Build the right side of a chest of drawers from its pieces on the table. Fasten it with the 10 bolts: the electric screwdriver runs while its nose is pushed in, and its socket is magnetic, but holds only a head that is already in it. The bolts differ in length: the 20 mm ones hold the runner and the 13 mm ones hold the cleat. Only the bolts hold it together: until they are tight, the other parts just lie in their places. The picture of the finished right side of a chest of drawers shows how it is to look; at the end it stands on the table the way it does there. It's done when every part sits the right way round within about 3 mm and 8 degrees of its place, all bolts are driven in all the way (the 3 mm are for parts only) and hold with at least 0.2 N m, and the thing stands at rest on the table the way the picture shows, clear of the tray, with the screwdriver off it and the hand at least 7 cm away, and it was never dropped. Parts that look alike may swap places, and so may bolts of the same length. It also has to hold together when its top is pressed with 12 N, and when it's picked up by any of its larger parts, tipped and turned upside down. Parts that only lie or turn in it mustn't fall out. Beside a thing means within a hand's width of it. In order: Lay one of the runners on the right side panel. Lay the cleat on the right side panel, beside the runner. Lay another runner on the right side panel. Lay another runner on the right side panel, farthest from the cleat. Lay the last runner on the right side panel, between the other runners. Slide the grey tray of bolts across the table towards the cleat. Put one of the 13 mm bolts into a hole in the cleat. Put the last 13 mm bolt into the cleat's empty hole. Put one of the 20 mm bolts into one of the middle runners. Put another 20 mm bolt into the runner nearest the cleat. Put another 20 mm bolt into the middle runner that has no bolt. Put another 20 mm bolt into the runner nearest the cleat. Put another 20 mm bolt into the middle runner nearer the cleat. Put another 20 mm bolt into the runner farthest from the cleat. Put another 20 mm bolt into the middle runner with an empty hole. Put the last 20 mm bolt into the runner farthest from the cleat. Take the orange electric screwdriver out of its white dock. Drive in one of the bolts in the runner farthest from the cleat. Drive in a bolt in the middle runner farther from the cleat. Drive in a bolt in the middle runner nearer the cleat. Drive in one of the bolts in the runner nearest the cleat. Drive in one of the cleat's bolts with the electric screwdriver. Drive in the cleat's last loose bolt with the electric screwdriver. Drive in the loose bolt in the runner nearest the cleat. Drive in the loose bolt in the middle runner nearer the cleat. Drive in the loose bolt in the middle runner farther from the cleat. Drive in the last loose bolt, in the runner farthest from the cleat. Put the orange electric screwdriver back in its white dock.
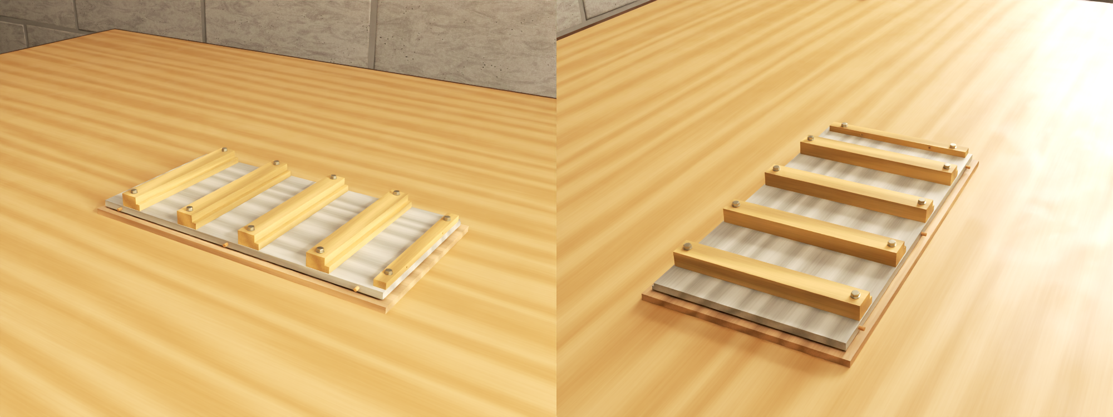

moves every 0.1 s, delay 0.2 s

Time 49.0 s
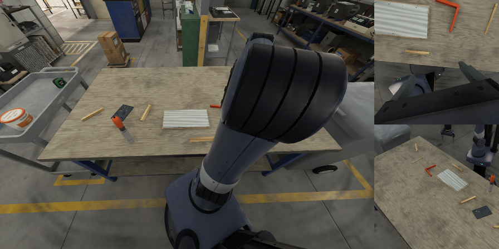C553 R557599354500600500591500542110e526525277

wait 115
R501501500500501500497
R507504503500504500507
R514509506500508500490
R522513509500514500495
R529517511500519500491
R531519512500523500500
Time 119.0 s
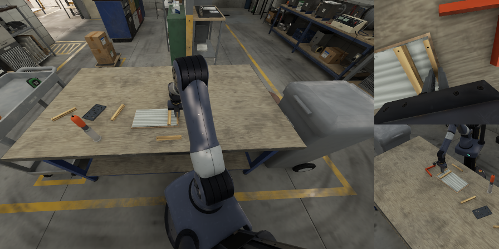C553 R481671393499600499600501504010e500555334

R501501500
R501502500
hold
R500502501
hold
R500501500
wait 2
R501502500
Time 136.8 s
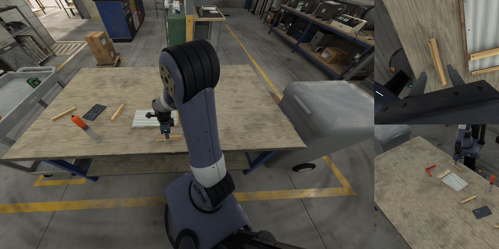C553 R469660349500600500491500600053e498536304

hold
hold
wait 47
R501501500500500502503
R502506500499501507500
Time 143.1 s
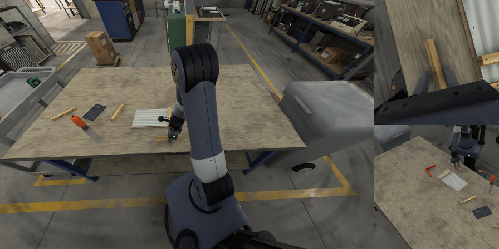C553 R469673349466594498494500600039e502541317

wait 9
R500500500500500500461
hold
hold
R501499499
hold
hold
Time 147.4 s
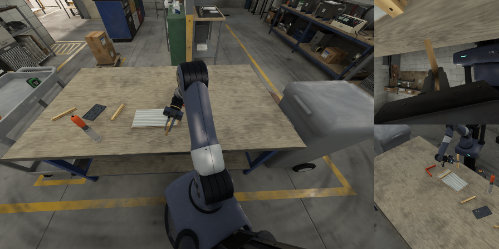C553 R469650348468544416594522476013e502563341

R501506499493502492500
R500510499
R500510499499500499500
R500506499
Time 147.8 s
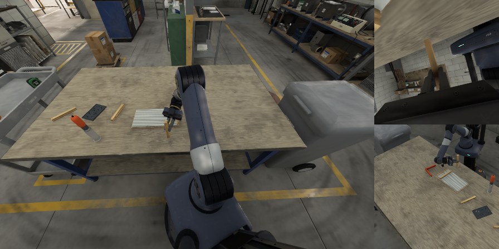C553 R469651348472535411595501470013e500568345

R501502499
hold
hold
hold
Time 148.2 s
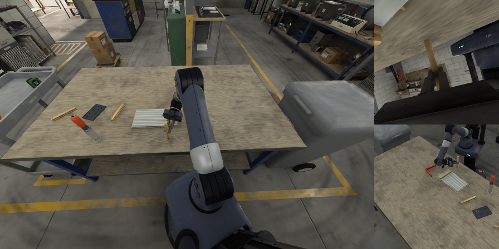C553 R469654348472534410595499470013e500570347

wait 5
R500501500
R500502500
R500502500
R501501499
R501502499
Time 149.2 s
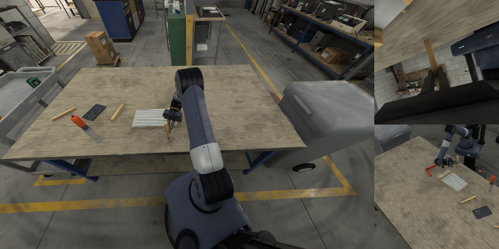C553 R469654348472534410595500470013e500571347

R501502499
R500502499
R500503499
R501499499
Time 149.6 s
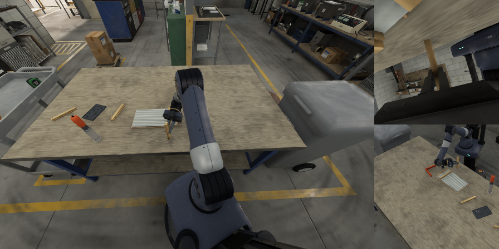C553 R469655348472534410595500470013e500572347

hold
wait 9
R500500499
R500500499500500500514
R500499499500500500510
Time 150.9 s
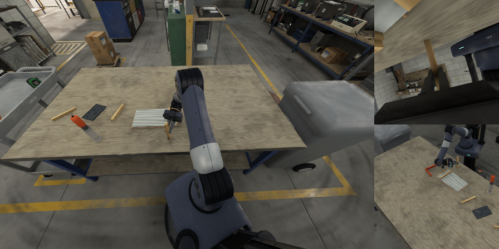C553 R469655348472534410595500470013e500571347

hold
hold
R501500500500500500513
hold
hold
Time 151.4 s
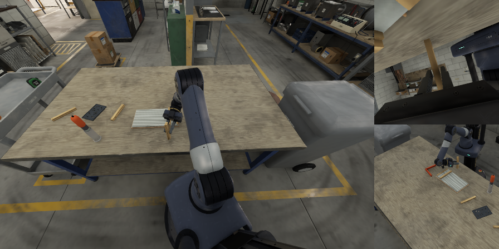C553 R469655348472534410595499470023e499571347

hold
hold
hold
R500499499500500500515
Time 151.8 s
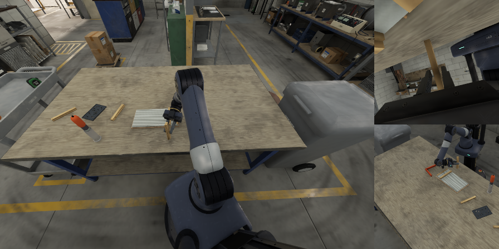C553 R469655348472534410595499470031e499572347

R501499500500505501500
R501498501499511501500
R503497503498516501500
R504496505498519501500
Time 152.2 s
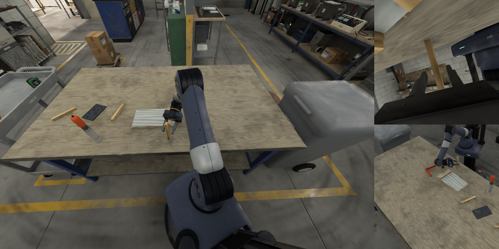C553 R469655348470534411595500468051e500571347

R507496507498522502500
R509496508498524502500
R511495508498526502500
R513495506498528503500
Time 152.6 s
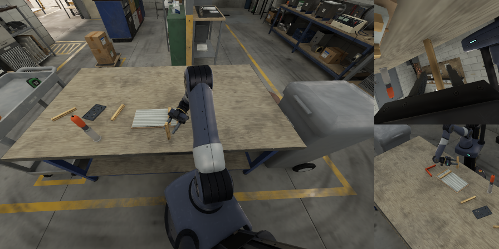C553 R470654350446530422582500443051e509568347

R514496503498528503500
R515497500498528503500
R514497496498528503500
R514499493499528504500
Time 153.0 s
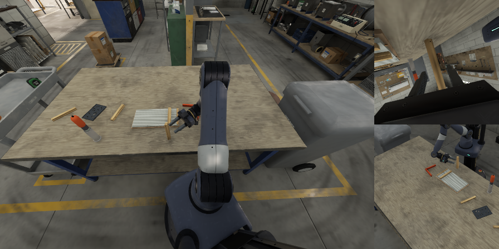C553 R476653353418525449552500415051e522563344

R511500491500527504500
R508500490500526503500
R504500489500524503500
R501500489500522503500
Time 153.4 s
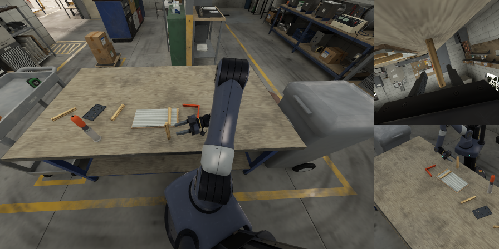C553 R485650354403519487513500401051e538557342

R499501491500519502500
R499501492500516502500
R499501495500510501500
hold
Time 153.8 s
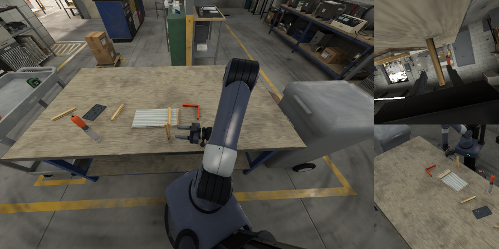C553 R486650349403515520480500402051e544557341

hold
hold
hold
hold
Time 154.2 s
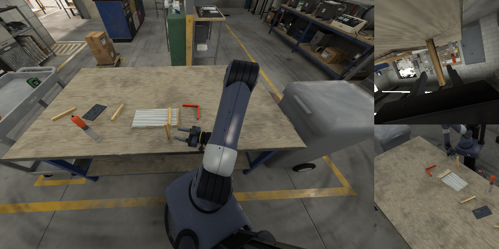C553 R486651348405515529471500404051e545558342

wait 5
R499500499500501500495
R491501501500501501500
R482502505501500501494
R477503507
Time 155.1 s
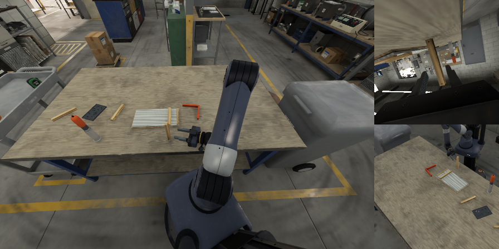C553 R485651348406514530470500405046e545559342

R476503508500500501500
R479502506
R484501505
R491500503
